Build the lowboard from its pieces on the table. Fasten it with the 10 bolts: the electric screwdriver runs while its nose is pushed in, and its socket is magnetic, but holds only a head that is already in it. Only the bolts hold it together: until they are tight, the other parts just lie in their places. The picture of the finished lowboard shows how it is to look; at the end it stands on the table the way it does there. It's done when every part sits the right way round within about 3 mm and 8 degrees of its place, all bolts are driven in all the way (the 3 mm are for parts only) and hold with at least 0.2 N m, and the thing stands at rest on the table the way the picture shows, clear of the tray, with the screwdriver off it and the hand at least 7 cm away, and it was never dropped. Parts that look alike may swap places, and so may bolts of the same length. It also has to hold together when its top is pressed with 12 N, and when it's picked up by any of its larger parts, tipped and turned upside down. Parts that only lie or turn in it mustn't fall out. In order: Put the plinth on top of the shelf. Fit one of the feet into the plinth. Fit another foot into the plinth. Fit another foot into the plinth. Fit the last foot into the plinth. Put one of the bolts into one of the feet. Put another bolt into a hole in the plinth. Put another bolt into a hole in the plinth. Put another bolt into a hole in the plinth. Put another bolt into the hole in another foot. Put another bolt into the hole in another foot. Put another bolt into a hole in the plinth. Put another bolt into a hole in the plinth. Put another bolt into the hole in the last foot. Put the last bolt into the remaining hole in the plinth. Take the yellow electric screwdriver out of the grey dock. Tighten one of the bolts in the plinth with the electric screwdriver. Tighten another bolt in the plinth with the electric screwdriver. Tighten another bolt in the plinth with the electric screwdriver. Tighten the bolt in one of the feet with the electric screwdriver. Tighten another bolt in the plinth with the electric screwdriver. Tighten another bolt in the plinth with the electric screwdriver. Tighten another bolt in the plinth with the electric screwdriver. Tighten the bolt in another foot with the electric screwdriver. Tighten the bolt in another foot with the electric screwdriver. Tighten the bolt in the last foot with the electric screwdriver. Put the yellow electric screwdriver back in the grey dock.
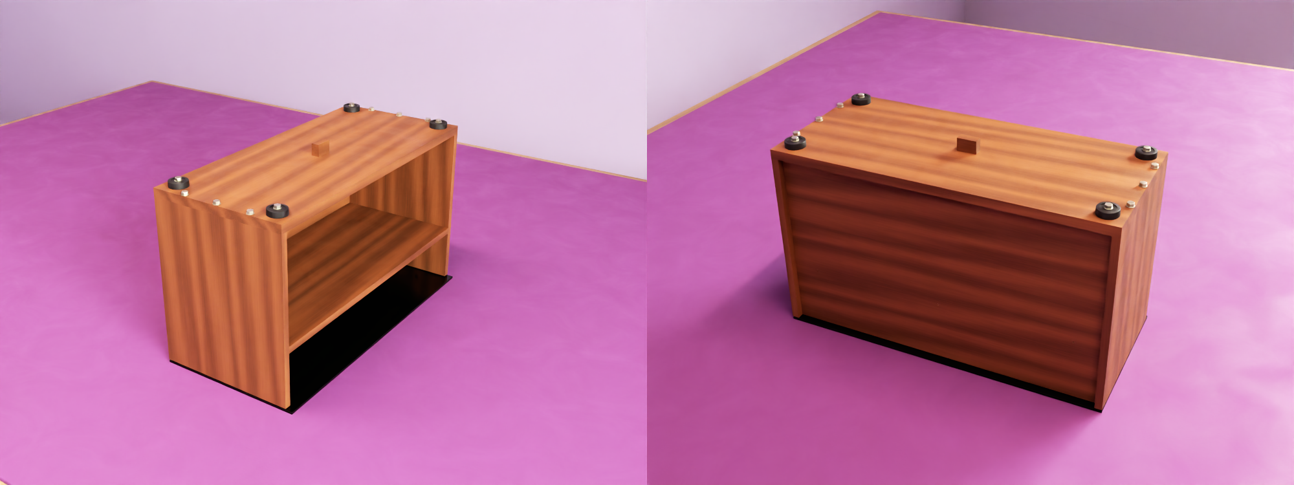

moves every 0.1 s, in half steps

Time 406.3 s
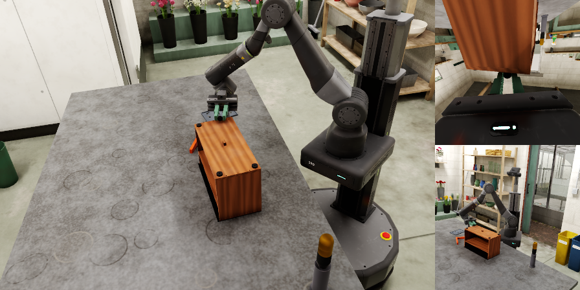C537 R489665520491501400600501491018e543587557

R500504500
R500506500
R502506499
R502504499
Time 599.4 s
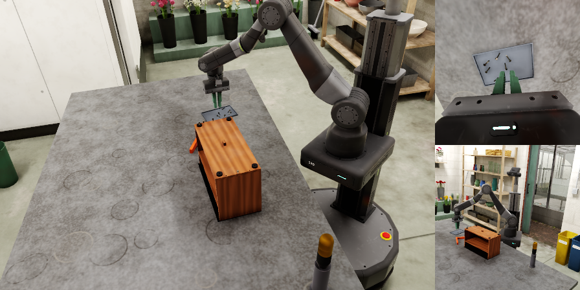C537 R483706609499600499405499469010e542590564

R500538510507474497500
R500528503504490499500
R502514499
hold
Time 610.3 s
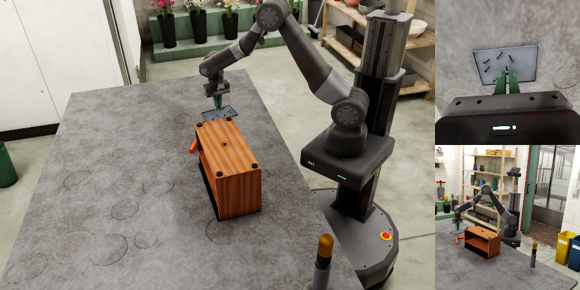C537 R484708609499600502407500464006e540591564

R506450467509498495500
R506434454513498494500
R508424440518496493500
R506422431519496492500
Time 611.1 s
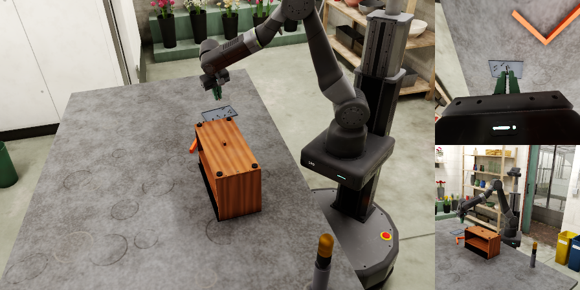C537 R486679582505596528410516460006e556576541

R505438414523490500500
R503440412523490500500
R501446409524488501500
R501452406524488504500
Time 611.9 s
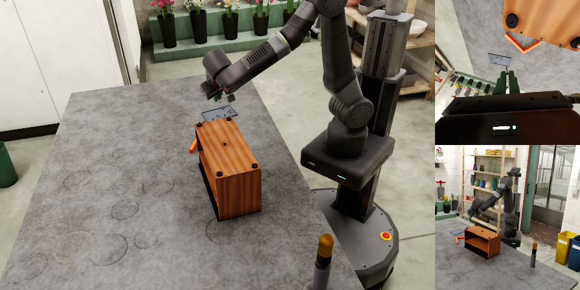C537 R487658541491580559416526452006e571569522

R503468399523484512500
R503470399521484514500
R502470398521486516500
R502474398521486519500
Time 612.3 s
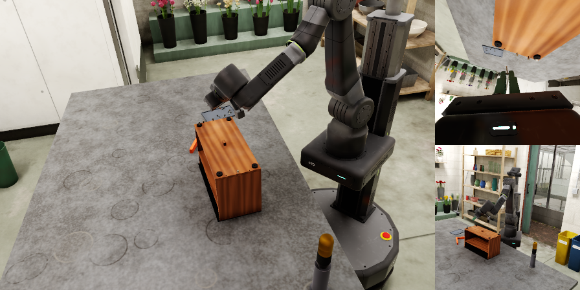C537 R487651519476568569419525447006e574570514

R501482396520484522500
R501488396519484523500
R500492392519486523500
R500494392517486525500
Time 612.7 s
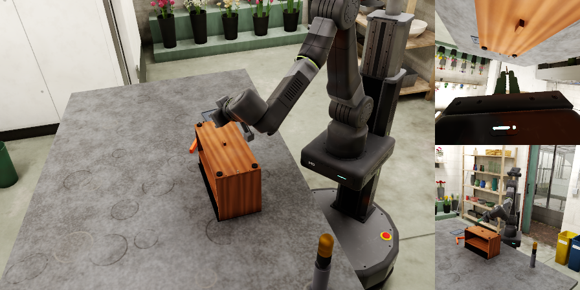C537 R487649499460554574421520442006e574573502

R500498392514486527500
R501500396513486528500
R501506393513488528500
R501512393511488530500
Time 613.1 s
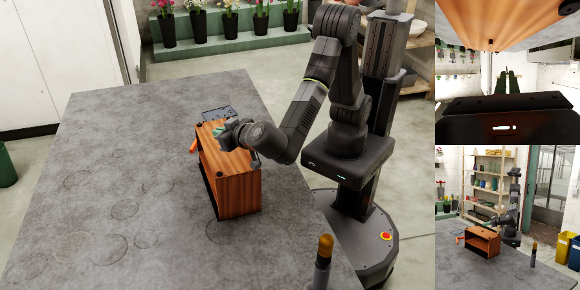C537 R487649475443536574424511436006e572579488

R500520392510486531500
R501526399510486531500
R500532415507488528500
R502534436505492522500
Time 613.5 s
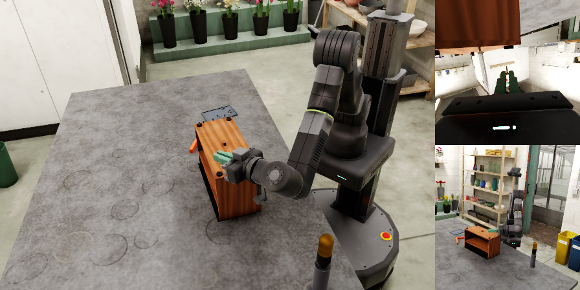C537 R487656452430516570429498429006e569590472

R503532469
R502526493
R500512503
R500504503
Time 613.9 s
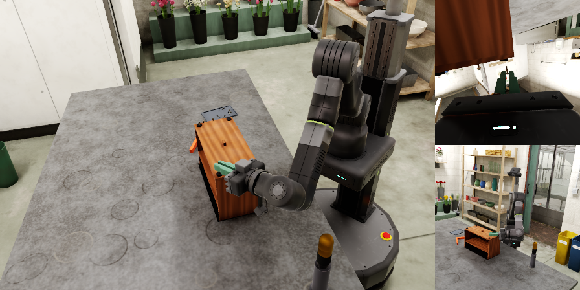C537 R488660449429514569430496429006e568595467

R500500503500500500500
hold
hold
hold
hold
hold
R501498502
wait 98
R503500503
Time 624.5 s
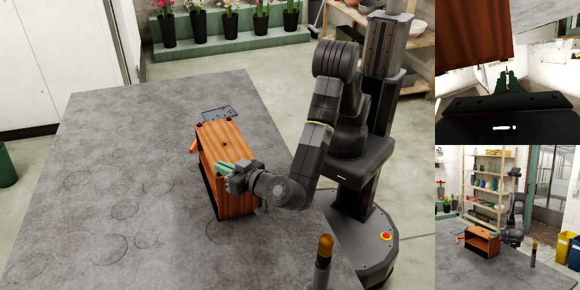C537 R488660449429514569430496429006e568595467

R502506506
R502510506
R502512506
R502510506
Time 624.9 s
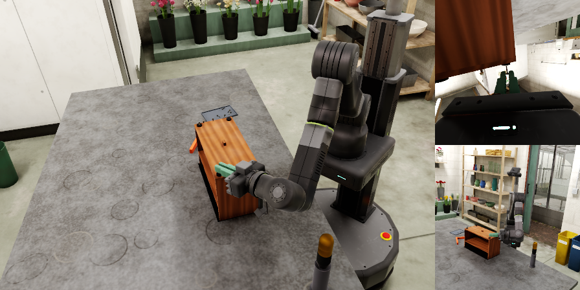C537 R488663450429514569430496429006e568595467

R501508504
R500506503
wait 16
R500500503
hold
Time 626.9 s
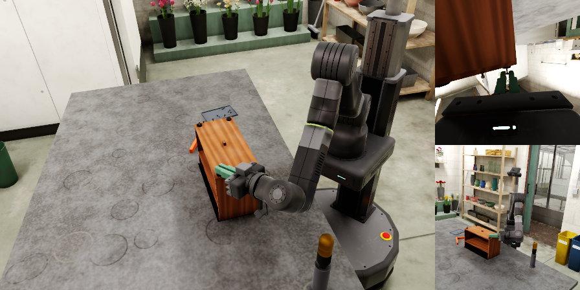C537 R488664450429514569430496429006e567596466

R500502503
R501504504
R501506504
R501506502
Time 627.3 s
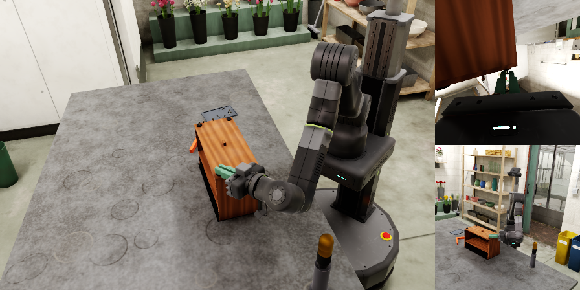C537 R488665451429514569430496429006e567596466

R500506500
R501504502
R501506502
hold
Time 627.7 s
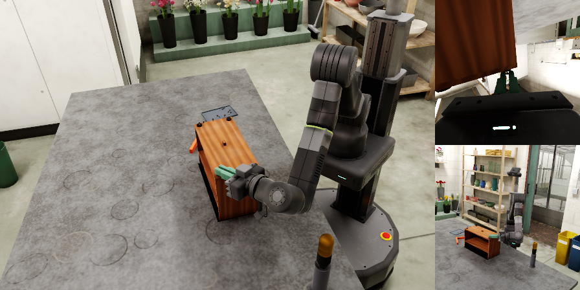C537 R488666451429513569430496429006e567597465

hold
hold
hold
hold
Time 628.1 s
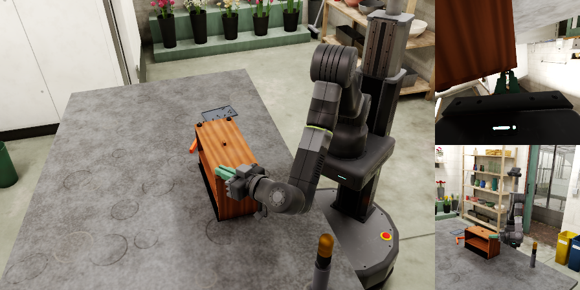C537 R488666451429512569430496429006e567597465

hold
hold
hold
hold
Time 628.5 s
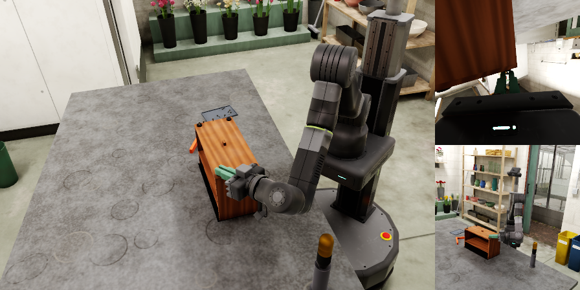C537 R488666451429512569430496429006e567597465

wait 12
R501504502
R503504503
R500504503
hold
hold
R498504504
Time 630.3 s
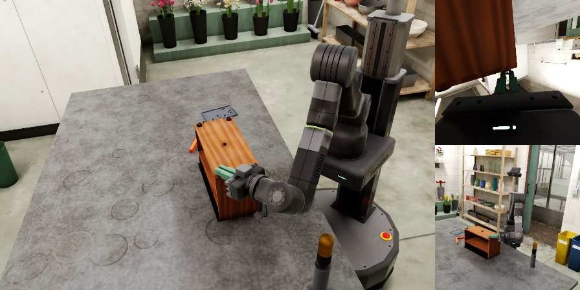C537 R488666451429513569430496429006e567597465

R498506501
hold
R501506502
R503506503
hold
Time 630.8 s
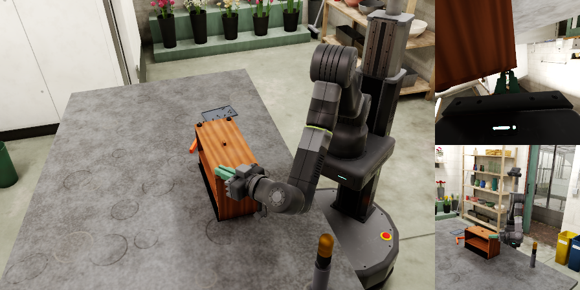C537 R488666451429512569430496429006e566597465

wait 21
R503504503
R501504502
R498502501
hold
R497502500
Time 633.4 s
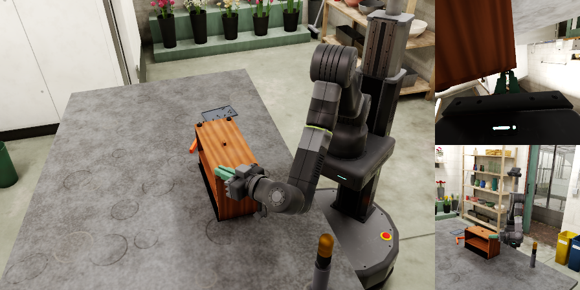C537 R488666450429513569430496429006e567597465

hold
R498502501
hold
R500502503
